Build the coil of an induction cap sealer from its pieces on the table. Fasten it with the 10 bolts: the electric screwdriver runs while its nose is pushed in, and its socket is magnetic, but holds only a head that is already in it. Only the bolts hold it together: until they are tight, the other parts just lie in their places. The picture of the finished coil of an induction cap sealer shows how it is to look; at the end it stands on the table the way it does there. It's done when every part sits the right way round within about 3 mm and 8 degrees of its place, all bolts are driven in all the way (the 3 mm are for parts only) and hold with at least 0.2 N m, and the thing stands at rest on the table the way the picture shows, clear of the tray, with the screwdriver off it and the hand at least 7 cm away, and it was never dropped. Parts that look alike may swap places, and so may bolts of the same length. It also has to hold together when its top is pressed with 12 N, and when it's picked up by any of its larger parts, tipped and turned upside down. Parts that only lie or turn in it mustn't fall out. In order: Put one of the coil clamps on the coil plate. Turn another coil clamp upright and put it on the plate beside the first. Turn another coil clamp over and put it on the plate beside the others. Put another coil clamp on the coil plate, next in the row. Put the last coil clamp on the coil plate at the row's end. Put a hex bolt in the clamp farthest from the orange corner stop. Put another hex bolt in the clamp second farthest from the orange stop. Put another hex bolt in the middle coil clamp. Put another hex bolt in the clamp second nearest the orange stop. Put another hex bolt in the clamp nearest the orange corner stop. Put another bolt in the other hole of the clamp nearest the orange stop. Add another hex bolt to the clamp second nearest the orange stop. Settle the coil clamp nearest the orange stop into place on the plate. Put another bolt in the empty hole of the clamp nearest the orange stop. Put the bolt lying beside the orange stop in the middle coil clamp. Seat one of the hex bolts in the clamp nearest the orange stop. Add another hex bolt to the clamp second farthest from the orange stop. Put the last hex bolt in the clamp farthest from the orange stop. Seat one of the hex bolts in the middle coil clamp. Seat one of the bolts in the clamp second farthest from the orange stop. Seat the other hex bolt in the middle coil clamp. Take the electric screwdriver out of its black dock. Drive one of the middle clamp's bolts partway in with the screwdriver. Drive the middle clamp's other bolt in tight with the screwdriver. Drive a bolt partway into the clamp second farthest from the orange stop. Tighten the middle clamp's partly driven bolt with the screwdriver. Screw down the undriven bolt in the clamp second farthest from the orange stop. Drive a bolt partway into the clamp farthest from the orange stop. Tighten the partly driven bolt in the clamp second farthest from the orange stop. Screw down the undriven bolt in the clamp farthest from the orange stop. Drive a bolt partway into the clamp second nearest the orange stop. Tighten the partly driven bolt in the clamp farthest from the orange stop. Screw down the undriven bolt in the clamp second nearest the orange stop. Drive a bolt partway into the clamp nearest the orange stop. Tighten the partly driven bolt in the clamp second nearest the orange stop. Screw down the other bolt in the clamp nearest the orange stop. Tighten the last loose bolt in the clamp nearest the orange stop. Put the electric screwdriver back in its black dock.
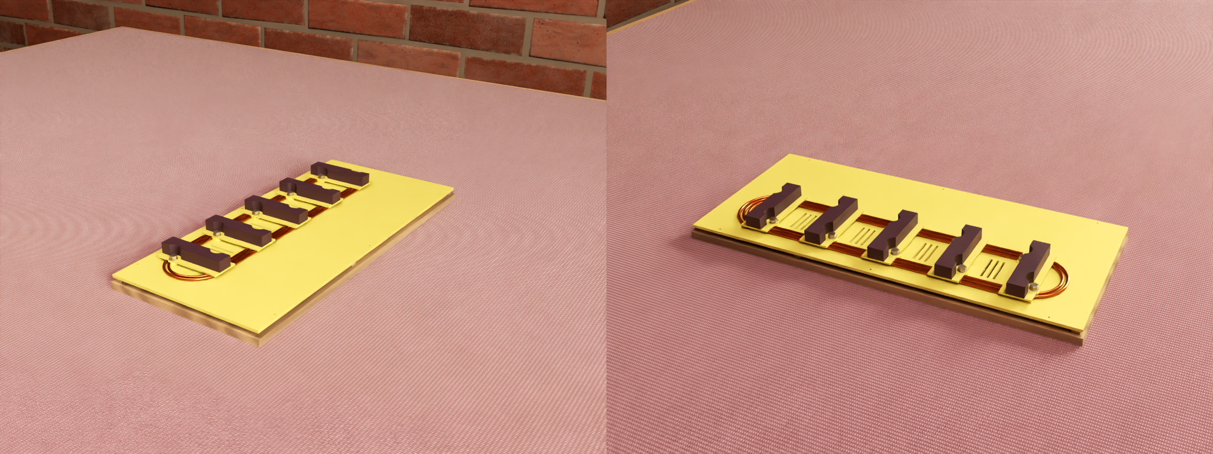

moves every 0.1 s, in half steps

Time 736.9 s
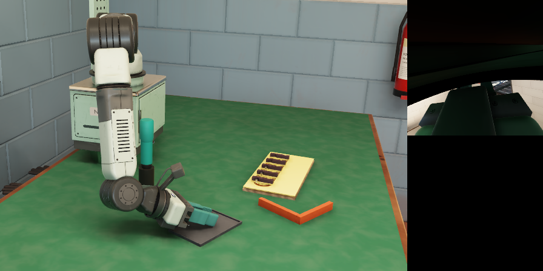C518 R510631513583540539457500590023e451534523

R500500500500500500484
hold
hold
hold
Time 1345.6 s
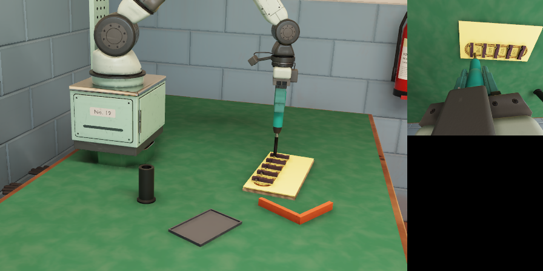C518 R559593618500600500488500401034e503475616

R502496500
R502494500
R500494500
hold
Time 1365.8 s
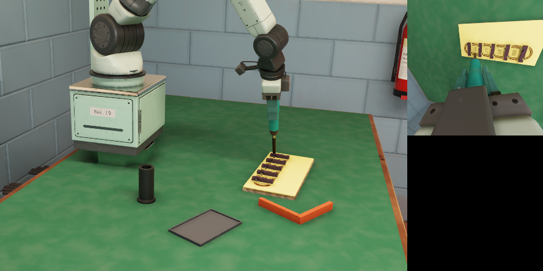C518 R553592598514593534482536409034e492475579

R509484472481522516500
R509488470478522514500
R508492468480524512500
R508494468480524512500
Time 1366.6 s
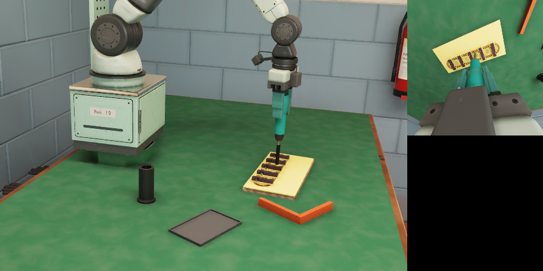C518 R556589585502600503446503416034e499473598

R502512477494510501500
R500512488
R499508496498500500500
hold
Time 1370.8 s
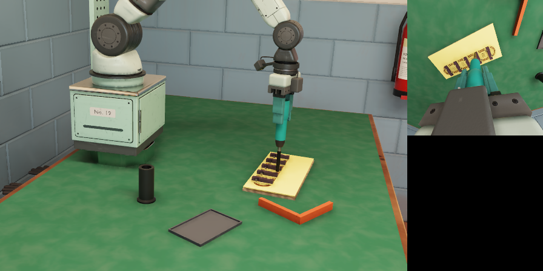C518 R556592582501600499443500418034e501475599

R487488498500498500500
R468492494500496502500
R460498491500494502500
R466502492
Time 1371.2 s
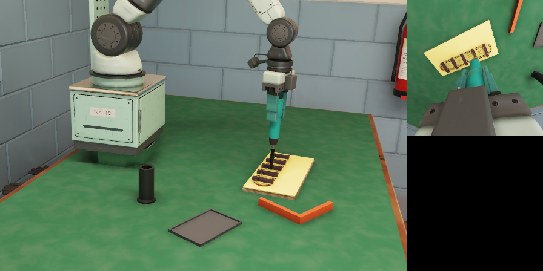C518 R550591580500600500445500416034e497472598

R477506494500498500500
R487508498500498500500
R496506499
hold
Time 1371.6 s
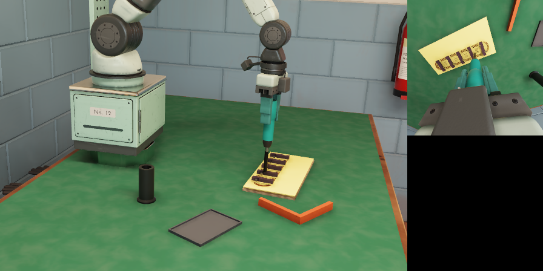C518 R547592580501600500446500416034e497471597

hold
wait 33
R498498502
R495498507
R492498510
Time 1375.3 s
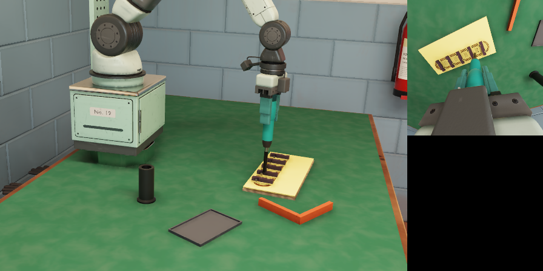C518 R547592580500600500446500416034e497471597

R490498510
R492498510
hold
hold
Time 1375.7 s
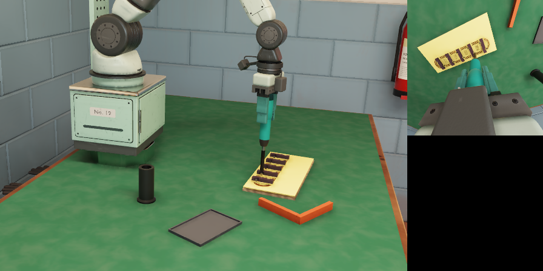C518 R545592582500600500446500416034e496470598

hold
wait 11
R502500502500500502500
hold
R502502500
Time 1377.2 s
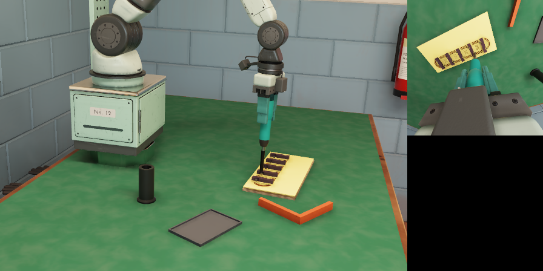C518 R545593582499600500446500416034e496471598

R502502500
R500502500
R500502500
hold
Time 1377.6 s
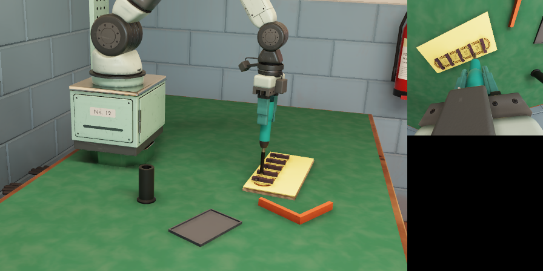C518 R545594582500600500446500416034e497471598

hold
hold
R500498500498500500500
hold
hold
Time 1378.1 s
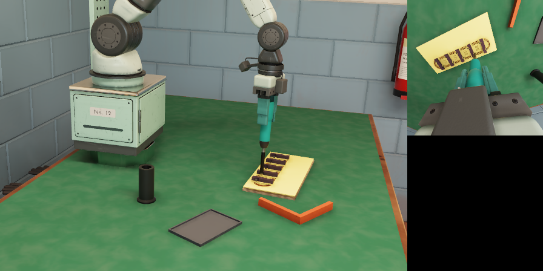C518 R545594582499600499446499416034e497471599

hold
hold
hold
hold
hold
hold
R500498498
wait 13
R500498502
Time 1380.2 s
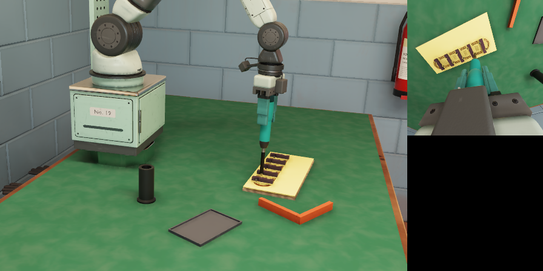C518 R545594582499600499446499416034e497471599

hold
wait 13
R500500500
R500502500
hold
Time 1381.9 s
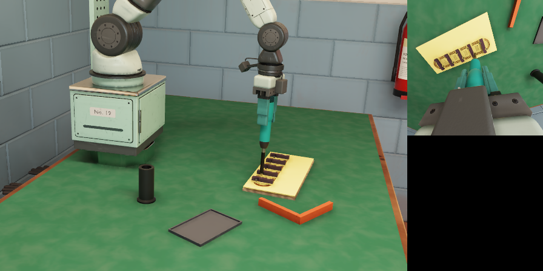C518 R545594582499600499446499416034e497471599

R500500500
R500500500
hold
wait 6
R500500500
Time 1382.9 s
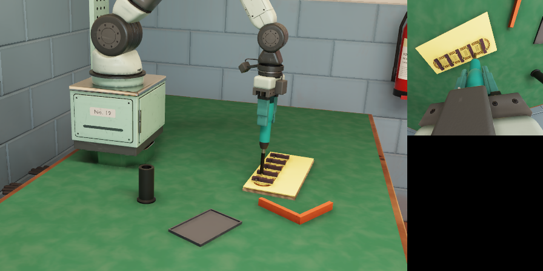C518 R545594582499600499446499416034e497472599

hold
hold
hold
hold
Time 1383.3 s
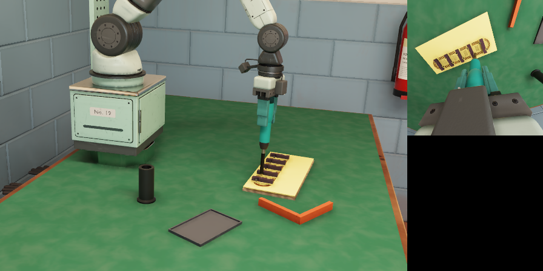C518 R545594582499600499446499416034e498472599

hold
hold
hold
hold
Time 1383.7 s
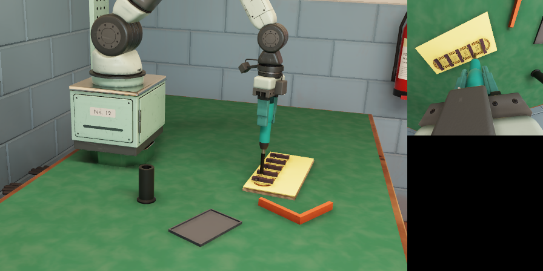C518 R545594582499600499446499416034e498472599

R500498502
hold
R500498502
R500498502
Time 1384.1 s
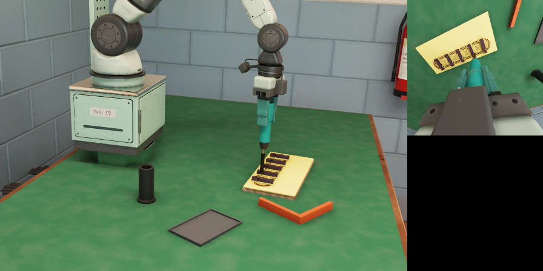C518 R545594583499600499446499416034e498472599

hold
R500500500
hold
hold
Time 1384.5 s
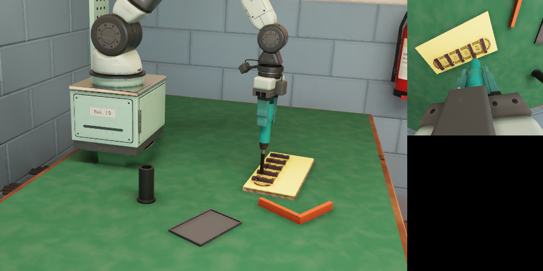C518 R545595583499600499446499416034e498472599

hold
hold
hold
hold
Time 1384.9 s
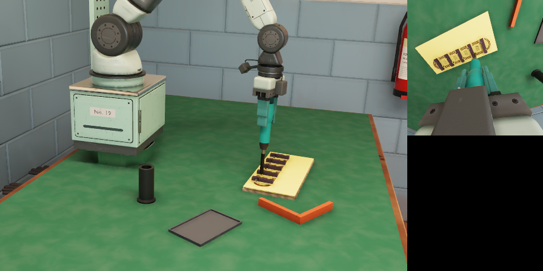C518 R545595583499600499446499416034e498472599

R500500500
R500506500
R500510500
hold
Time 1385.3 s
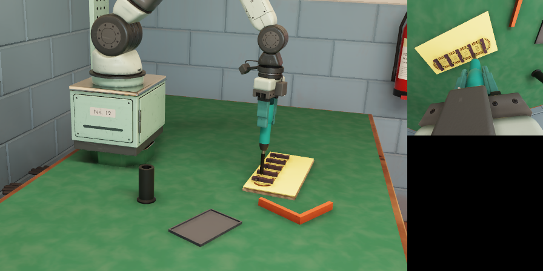C518 R545595583499600499446499416034e498472599

hold
R500506500
hold
hold
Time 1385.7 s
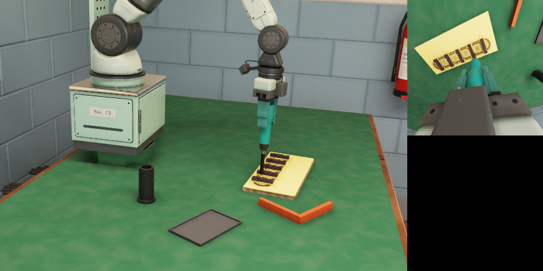C518 R546596583499600499446499416034e498472599

R500508500
hold
hold
hold
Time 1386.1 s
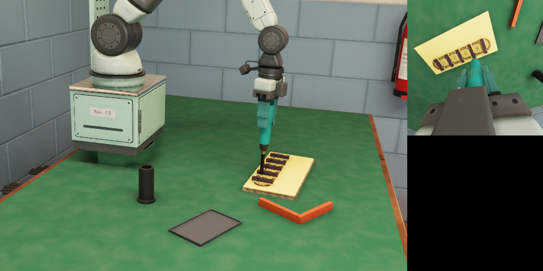C518 R546596583499600499446499416034e499473599

hold
hold
hold
hold
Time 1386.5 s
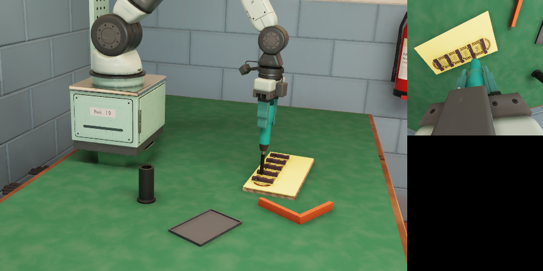C518 R546596583499600499446499416034e499473599

R500502500
R500498500
R500498500
hold
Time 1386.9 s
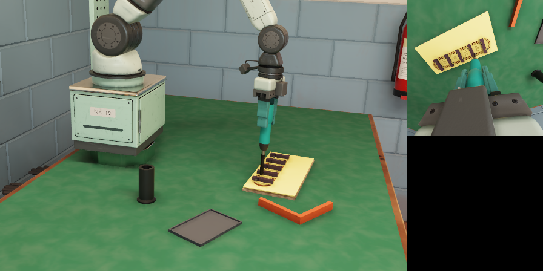C518 R546595583499600499446499416034e498472599

hold
hold
Re503500507
hold
R500500502
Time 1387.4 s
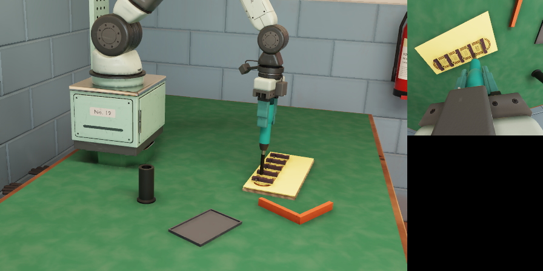C518 R546595583499600499446499416034e499472600

hold
hold
hold
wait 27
R500500498502500498500
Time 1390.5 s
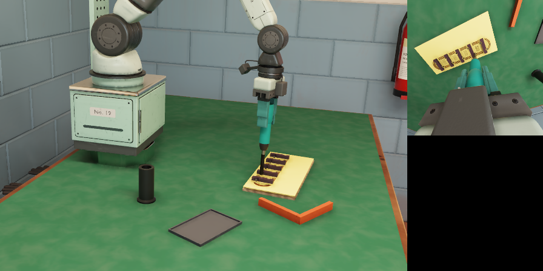C518 R545595583499600499446499416034e499472600

R497502496504500497500
R495502493505500495500
R494502491507500495500
R494502489509500496500
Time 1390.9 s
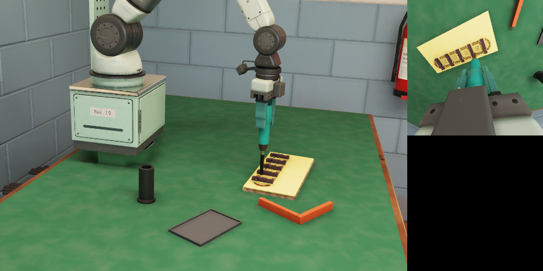C518 R544595581502600504446504416034e497472596

R493502485511500496500
R493504483513500495500
R492504481513500495500
R492504481515500495500
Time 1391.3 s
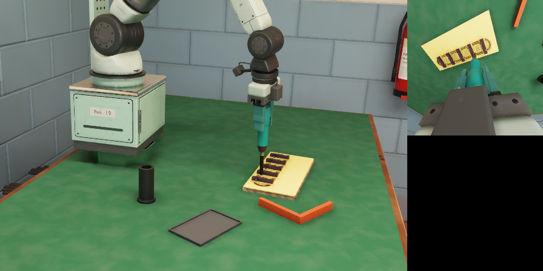C518 R543596577506599515447516417034e493472586

R492504479515500495500
R492506479515500495500
R490506478515500495500
R490506478515500495500
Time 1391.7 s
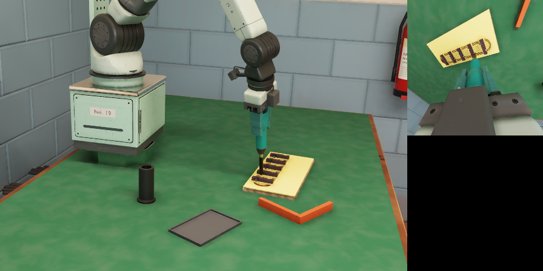C518 R541597572511596527448529420034e489475574

R492506479513500495500
R494506479513500495500
R494506479513500495500
R495504483509500496500
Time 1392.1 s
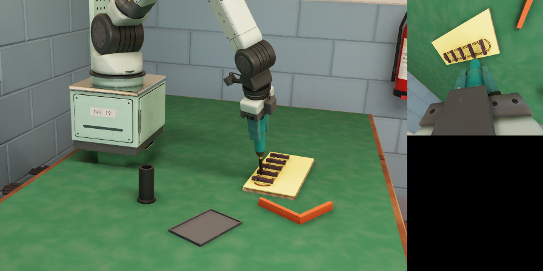C518 R540598568515591538449540424034e485479564

R495502487507500497500
R497502493506500497500
R499500496506500497500
R499498496
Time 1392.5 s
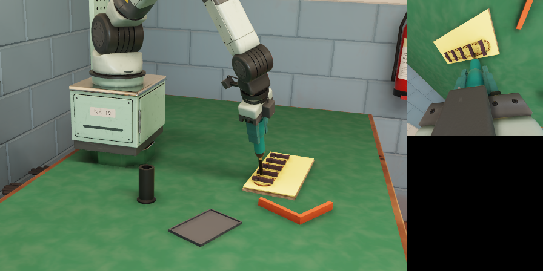C518 R539599567517589542450544426034e483481560

R497496496
R499490496
R500480498
R506474509498500500500
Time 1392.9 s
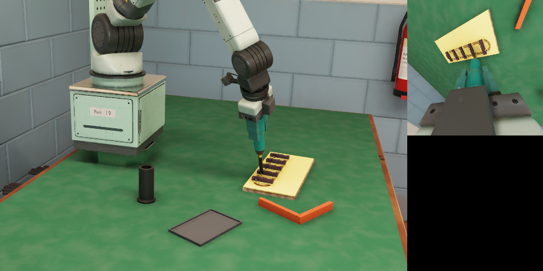C518 R539596566517589542450544425034e482480560

R518470531494500503500
R530472553489502506500
R537476568485502507500
R541482578483500505500
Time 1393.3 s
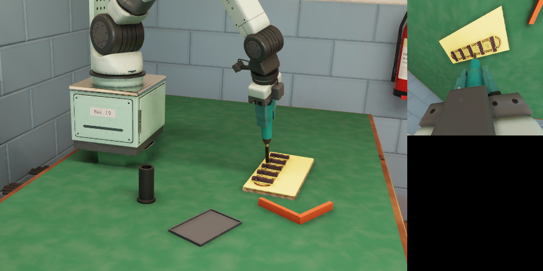C518 R546591579513593533448535422034e486474572

R541486578481500506500
R544488581481500508500
R544490581481500508500
R544494581481500508500
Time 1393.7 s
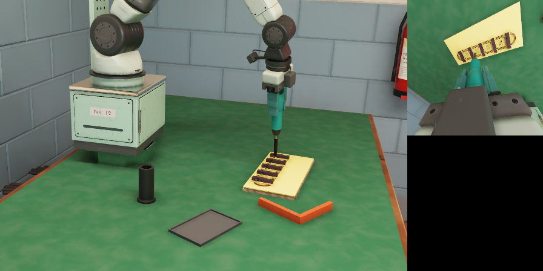C518 R555589596508598519446520418034e495472591

R541498578481500506500
R541500578481500506500
R542502582481500508500
R540506574483498507500
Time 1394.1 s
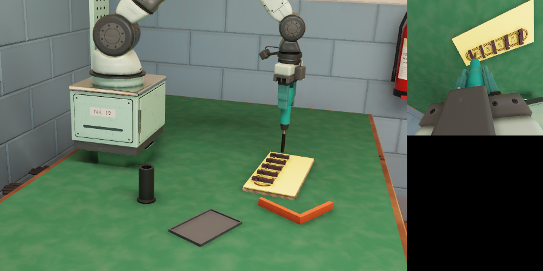C518 R564589614502600504446505416034e502474610

R534512561489498504500
R522512543494500501500
R510510521
R503508506
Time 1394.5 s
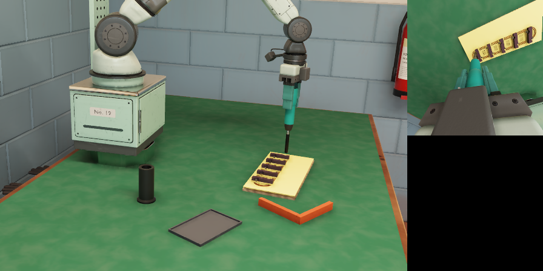C518 R568592621501600500446500416034e507479619

hold
hold
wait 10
R498498498
R495498497
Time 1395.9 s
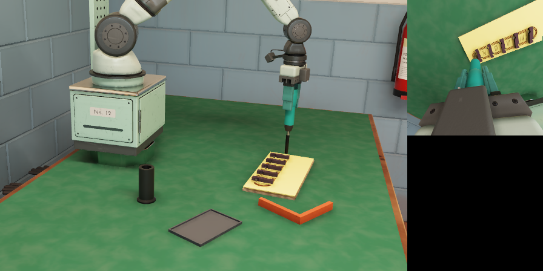C518 R568593621501600500446501416034e507479619

hold
R498498498
hold
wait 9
R502500500
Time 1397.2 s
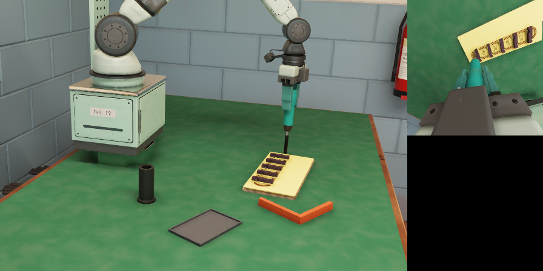C518 R568593621501600500446501416034e507479619

R502502500
R502506500
R500508500
R500510500
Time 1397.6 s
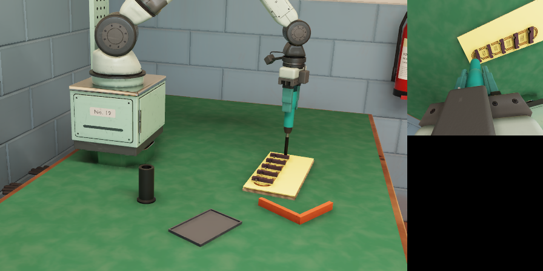C518 R568594621501600500446501416034e508480619

R500508500
R500508500
R500508500
R500506500
